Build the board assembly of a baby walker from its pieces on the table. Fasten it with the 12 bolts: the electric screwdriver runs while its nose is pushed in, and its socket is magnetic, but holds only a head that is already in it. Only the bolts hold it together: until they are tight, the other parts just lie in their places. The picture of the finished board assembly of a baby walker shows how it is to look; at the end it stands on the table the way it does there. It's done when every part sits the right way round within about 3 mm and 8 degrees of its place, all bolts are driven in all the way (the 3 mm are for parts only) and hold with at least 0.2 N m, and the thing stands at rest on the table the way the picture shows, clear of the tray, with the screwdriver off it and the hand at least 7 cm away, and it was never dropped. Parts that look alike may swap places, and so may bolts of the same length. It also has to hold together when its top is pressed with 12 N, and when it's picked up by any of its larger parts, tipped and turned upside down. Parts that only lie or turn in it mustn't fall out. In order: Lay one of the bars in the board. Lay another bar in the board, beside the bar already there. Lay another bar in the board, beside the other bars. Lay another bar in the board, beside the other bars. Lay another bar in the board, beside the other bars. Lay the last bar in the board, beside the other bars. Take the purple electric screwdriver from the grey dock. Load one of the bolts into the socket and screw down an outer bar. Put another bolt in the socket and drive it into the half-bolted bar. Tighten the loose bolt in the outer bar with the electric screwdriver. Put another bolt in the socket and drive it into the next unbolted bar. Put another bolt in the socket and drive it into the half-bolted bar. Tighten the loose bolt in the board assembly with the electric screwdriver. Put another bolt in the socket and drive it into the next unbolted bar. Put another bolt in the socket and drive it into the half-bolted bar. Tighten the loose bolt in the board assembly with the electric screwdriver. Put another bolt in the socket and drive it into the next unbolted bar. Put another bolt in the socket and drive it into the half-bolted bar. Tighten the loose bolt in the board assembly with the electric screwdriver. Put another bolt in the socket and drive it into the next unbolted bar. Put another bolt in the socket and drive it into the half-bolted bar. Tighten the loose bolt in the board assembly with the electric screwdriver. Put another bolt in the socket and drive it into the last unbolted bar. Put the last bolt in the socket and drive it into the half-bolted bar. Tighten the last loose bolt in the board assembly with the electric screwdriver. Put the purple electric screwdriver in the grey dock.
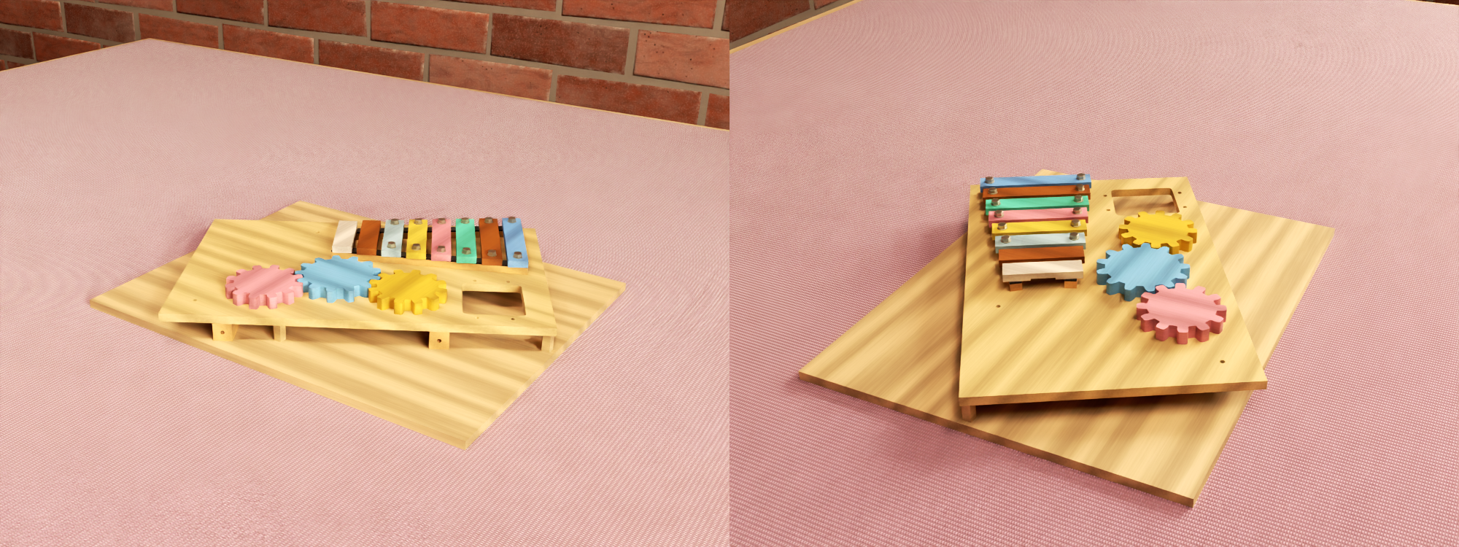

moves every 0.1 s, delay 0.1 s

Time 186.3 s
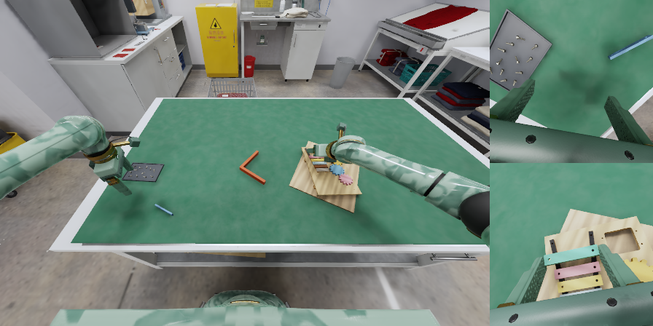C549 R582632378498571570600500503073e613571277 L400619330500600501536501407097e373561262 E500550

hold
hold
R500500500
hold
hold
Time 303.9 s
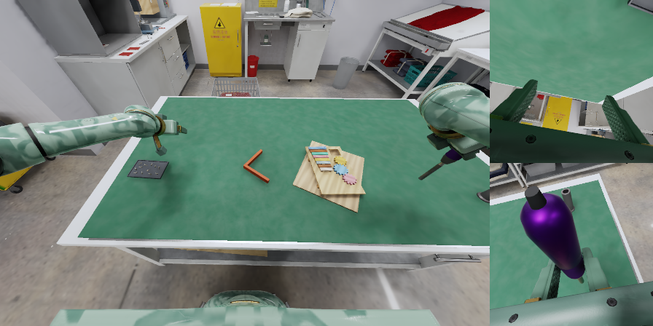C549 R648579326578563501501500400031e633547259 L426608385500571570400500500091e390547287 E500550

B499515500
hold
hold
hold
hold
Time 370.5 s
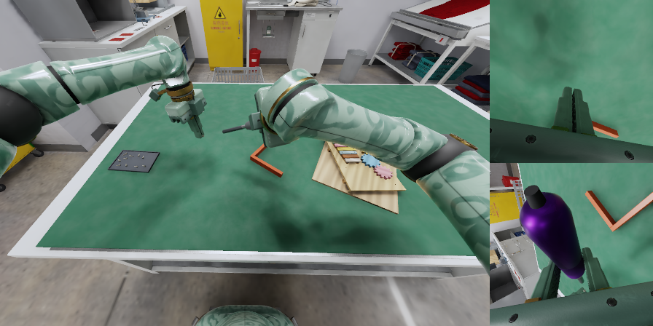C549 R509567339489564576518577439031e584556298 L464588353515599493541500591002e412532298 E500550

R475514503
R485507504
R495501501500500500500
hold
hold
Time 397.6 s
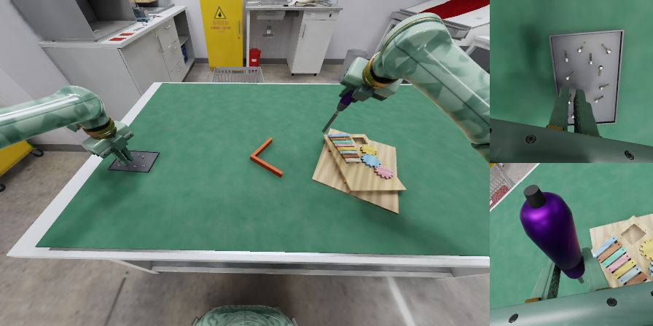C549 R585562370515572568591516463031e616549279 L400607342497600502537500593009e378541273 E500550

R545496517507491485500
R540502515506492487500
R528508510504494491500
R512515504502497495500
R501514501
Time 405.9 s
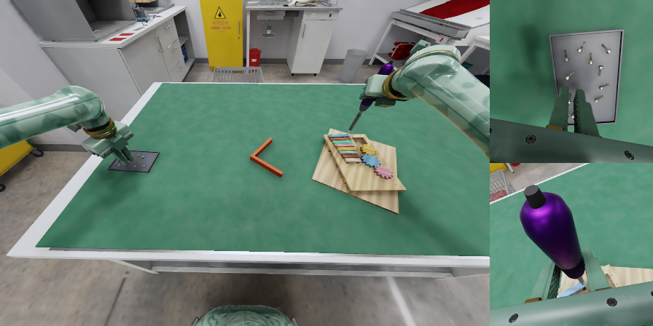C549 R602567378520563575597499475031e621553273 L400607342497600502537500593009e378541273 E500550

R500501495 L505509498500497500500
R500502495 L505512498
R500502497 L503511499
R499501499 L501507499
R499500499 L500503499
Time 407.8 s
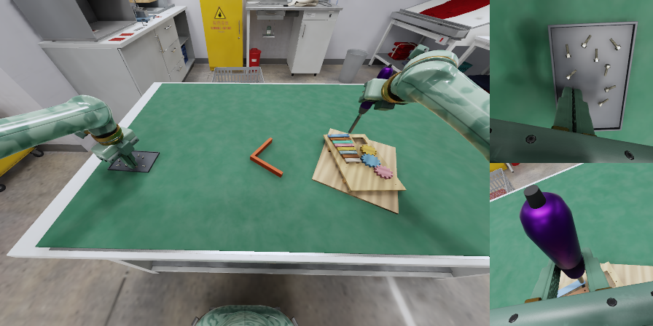C549 R602569377520563575597499475031e622553272 L402613341497600501534500594002e379543274 E500550

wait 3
R500499500
R500500500
R500500500
R501500500
R500499501
R498499500
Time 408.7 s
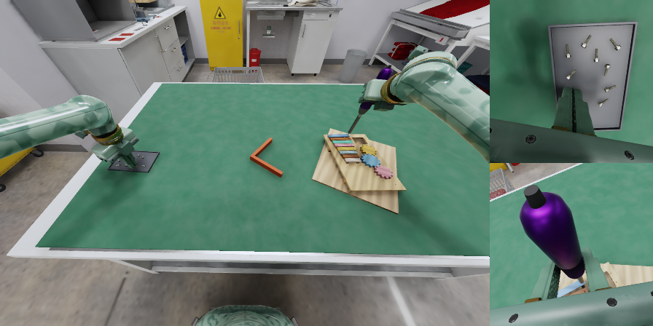C549 R602570377520563575597499475031e621554272 L401613341497600501534500594002e379543274 E500550

hold
R499498498
R500498498
R502499499
R502499500
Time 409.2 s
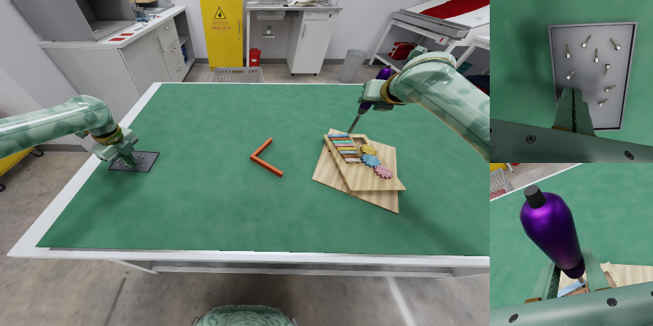C549 R602570377520563575597499475031e621554272 L402613341497600501534500594002e379543274 E500550

R500499501
hold
R499500499
R500500498
hold
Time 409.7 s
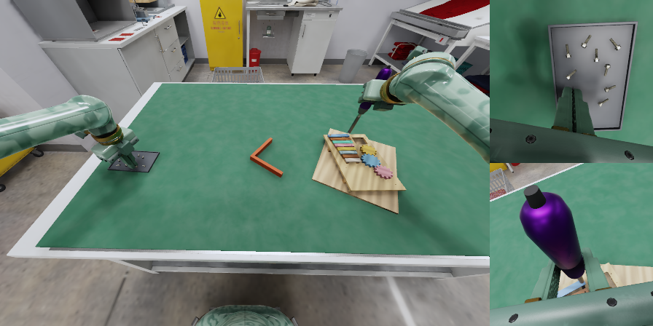C549 R602570377520562576597499475031e621554272 L402613341497600502534500594002e379543274 E500550

R500500499
hold
hold
hold
hold
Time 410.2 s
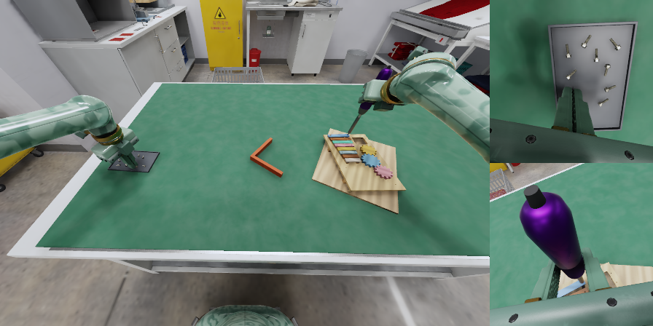C549 R602570377520563576597499475031e622554272 L402613341497600502534500594002e379543274 E500550

R500499500
R499497500
R499495500
hold
hold
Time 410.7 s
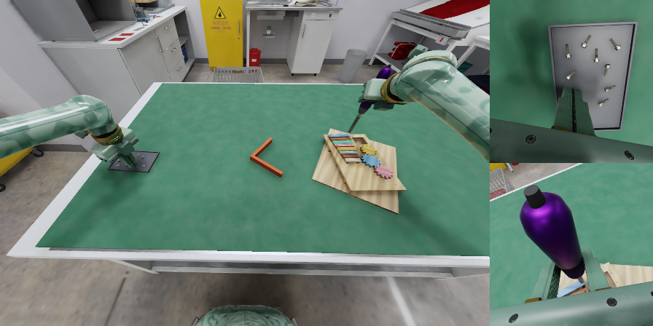C549 R602569377520563575597499475031e621553273 L402613341497600501534500594002e379543274 E500550

hold
hold
hold
hold
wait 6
R499499498
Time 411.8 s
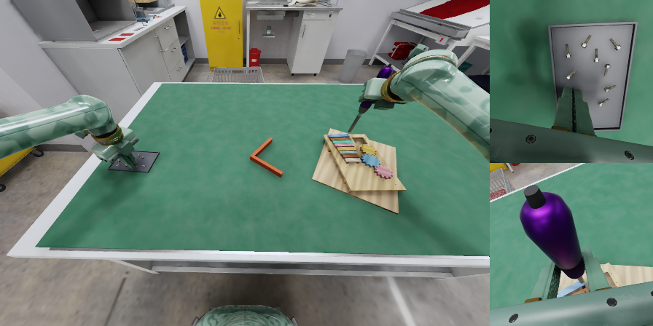C549 R602569377520563575597499475031e621553273 L402613341497600501534500594002e379543274 E500550

R499500498
hold
R500500499
R501499499
R501498500
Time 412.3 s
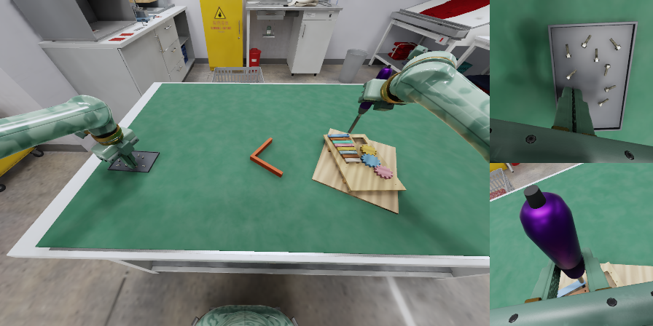C549 R602570377520563575597499475031e621554272 L402613341497600501534500594002e379543274 E500550

R499498501
R497499500
R497499498
R499499496
R501499497
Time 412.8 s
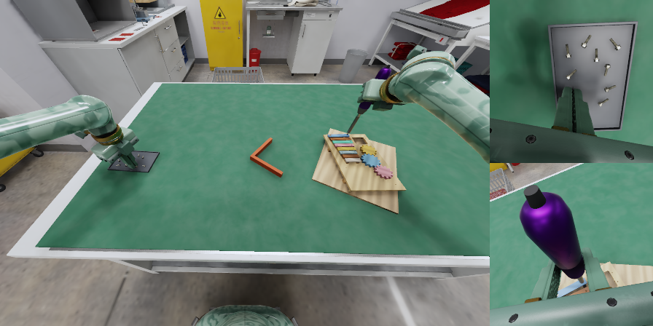C549 R601570377520563575597499475031e621554273 L402613341497600501534500594002e379543274 E500550

R502499499
R501499501
R500498502
R499498500
R500499498
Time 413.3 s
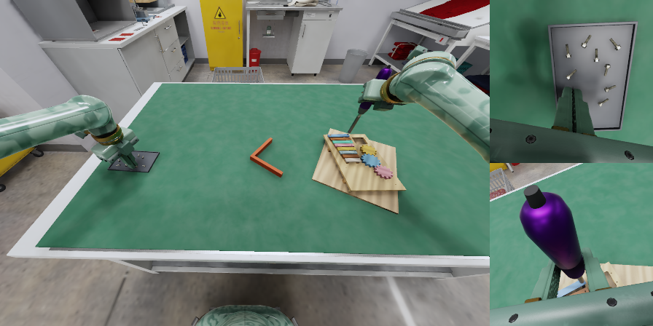C549 R602570377520563575597499475031e621554272 L402613341497600501534500594002e379543274 E500550

R500500498
hold
hold
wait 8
L500497500
R500501499 L500486499
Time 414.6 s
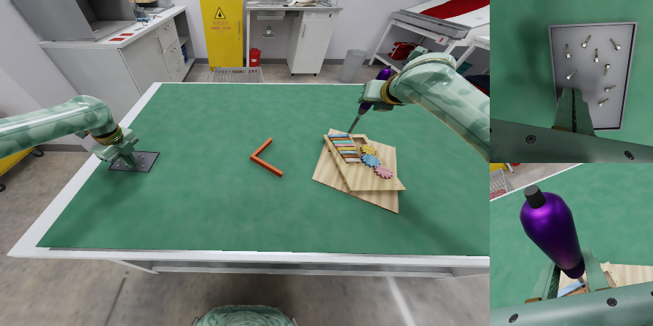C549 R602570377520563576597499475031e622554272 L402613341497600501534500594002e379543274 E500550

R500503498 L504474500
R500504497 L513466501500500499500
R501503498 L524465504499501498500
R501499499 L535472506498502497500
R501498501 L544480507498502496500
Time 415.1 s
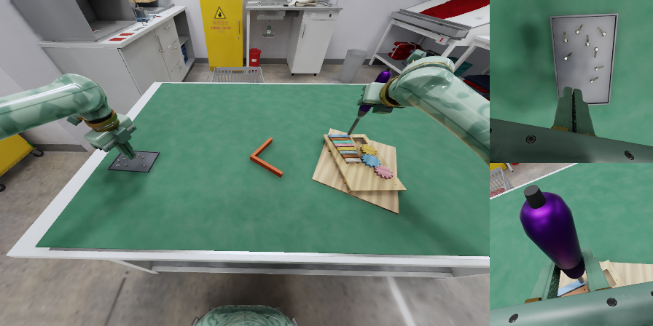C549 R602571376520563575597499475031e622554271 L407599342498600501535499594002e380537275 E500550

R499499501 L547484508498501496500
L547486508498501496500e522490520
R499499497 L548488508499502495500
R500498496 L548490507499502495500
R501499497 L549490508499502495500
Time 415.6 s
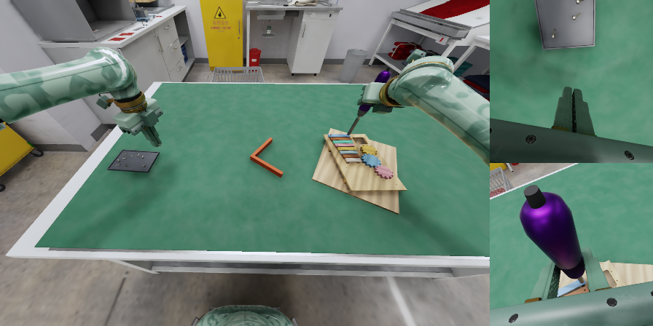C549 R602571376520562576597499475031e622554271 L435590347506600497538500592002e394532288 E500550

R502499499 L550492508499502496500
R502499501 L549495508498501496500
R500499502 L544498507499501496500
R499499500 L534499506499501497500
R500499498 L522499504500501498500
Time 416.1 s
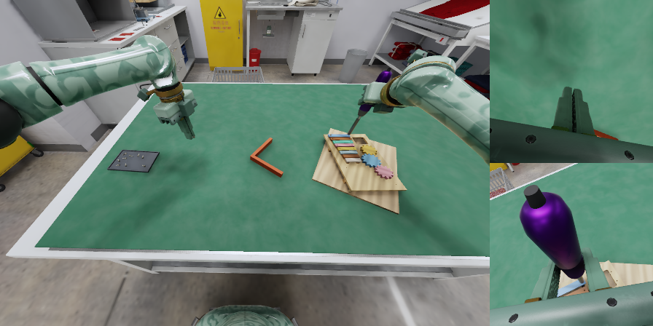C549 R602571376519563575597500475031e622554271 L459587351513599494540500591002e408531296 E500550

R500500498 L511499502
hold
R499501499 L500499499500500499500
R499502499
hold
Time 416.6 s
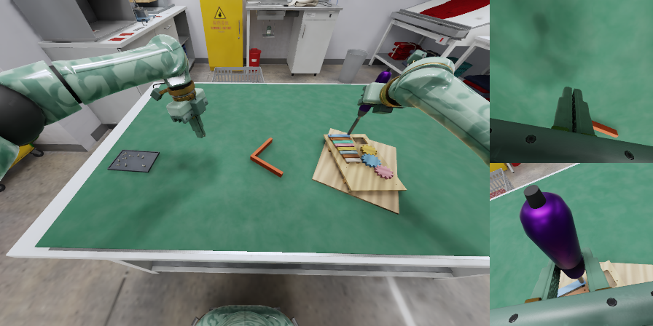C549 R602571376520562576597500475031e622554271 L465587352515599493541500591002e413532298 E500550

hold
hold
hold
R500502499
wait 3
R500503500
hold
hold
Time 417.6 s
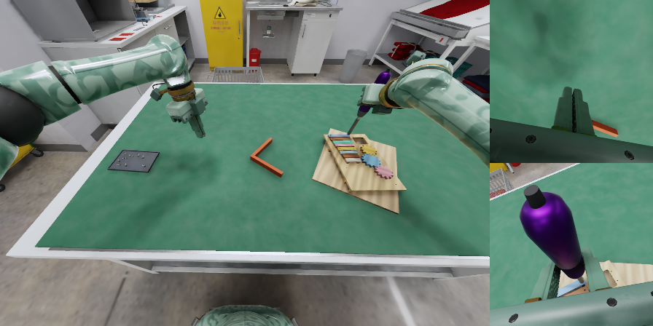C549 R602572376520562576597500475031e622555271 L465587352515599493541500591002e413532298 E500550

L500500500
R499502499
hold
hold
R500503499
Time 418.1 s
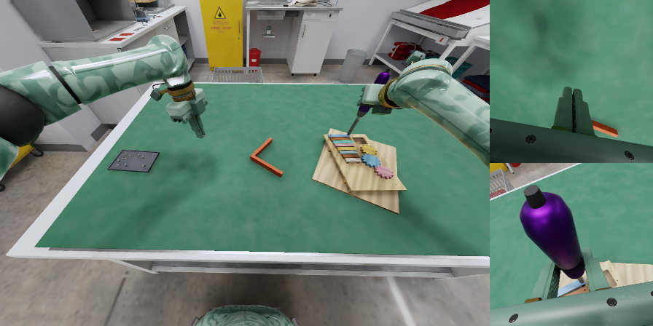C549 R602572376520562576597499475031e622555271 L465587352515599493541500591002e413532298 E500550

hold
hold
R500503500
hold
hold
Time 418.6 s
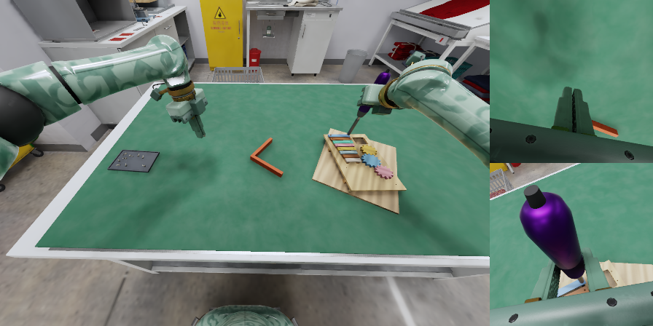C549 R602572376520562576597500475031e622555271 L465587352515599493541500591002e413532298 E500550

hold
hold
hold
hold
hold
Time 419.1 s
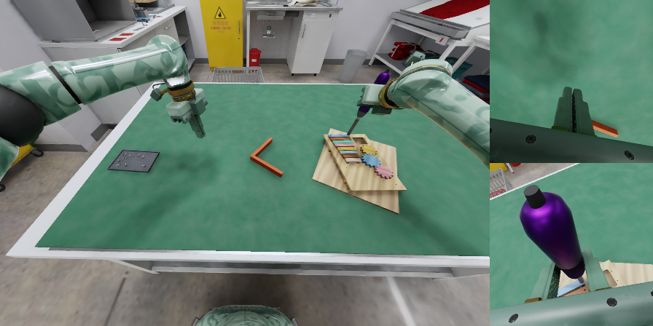C549 R602572376520562576597500475031e622555271 L465587352515599493541500591002e413532298 E500550

hold
hold
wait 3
R500503499
hold
hold
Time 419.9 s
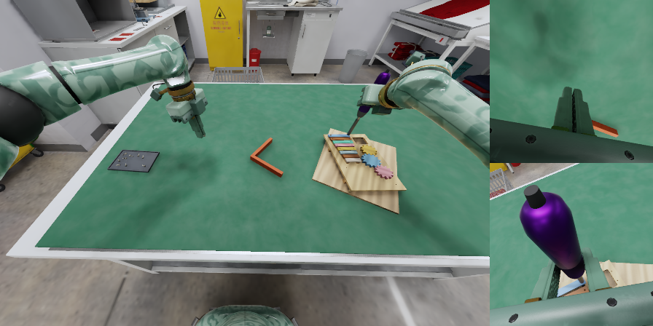C549 R602572376520562576597500475031e622555271 L465587352515599493541500591002e413532298 E500550

hold
hold
R500503499
hold
hold
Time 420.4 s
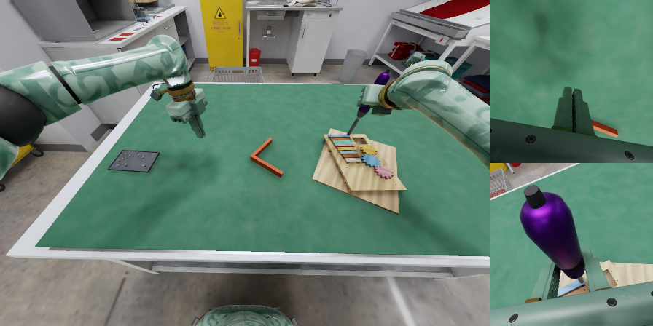C549 R602572376520562576597500475031e622555271 L465587352515599493541500591002e413532298 E500550

hold
hold
R500503499
hold
R499504499
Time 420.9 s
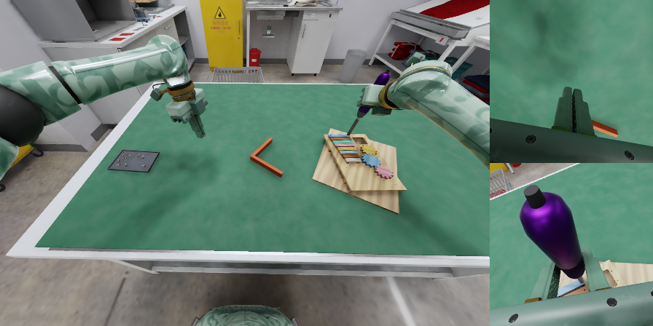C549 R602572376520562576597500475031e622555271 L465587352515599493541500591002e413532298 E500550

hold
hold
hold
R500504500
hold
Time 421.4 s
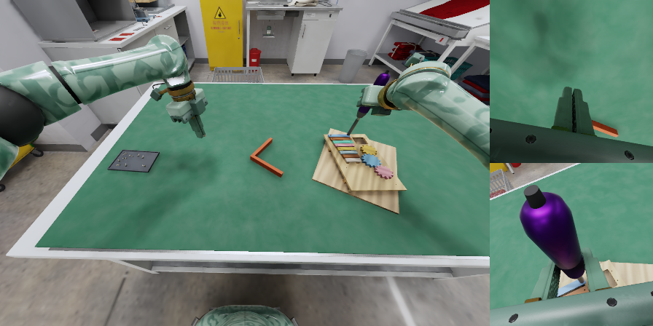C549 R602573376520562576597500475031e622555271 L465587352515599493541500591002e413532298 E500550

hold
hold
hold
hold
hold
